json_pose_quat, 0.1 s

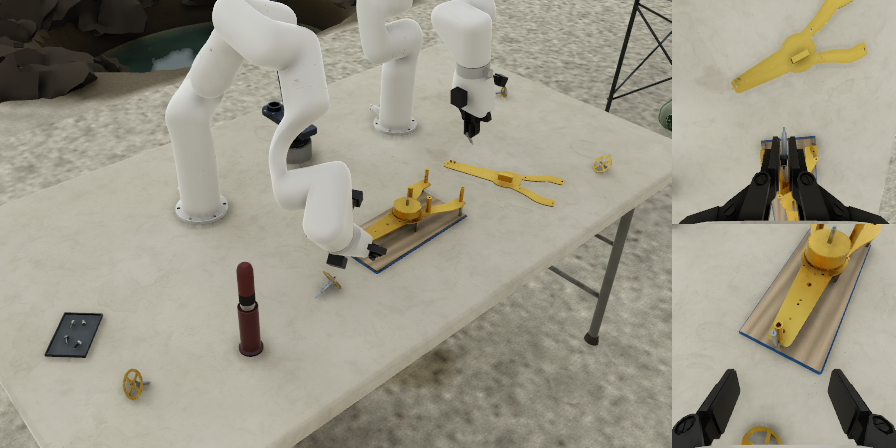R 467 -205 67, -34 59 -73, 87 50 0, 89. L 414 221 191, 1 16 -99, 100 -5 0, 8. Camera 1324 -1012 1020, -60 53 -60, 65 76 2
{"right": {"position": [0.467, -0.205, 0.067], "rotation": [0.316, -0.466, -0.805, -0.185], "gripper": 0.089}, "left": {"position": [0.414, 0.221, 0.191], "rotation": [0.056, -0.724, -0.686, -0.058], "gripper": 0.008}}

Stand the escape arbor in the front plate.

{"left": {"position": [0.418, 0.166, 0.187], "rotation": [0.023, -0.735, -0.677, -0.023], "gripper": 0.000}}
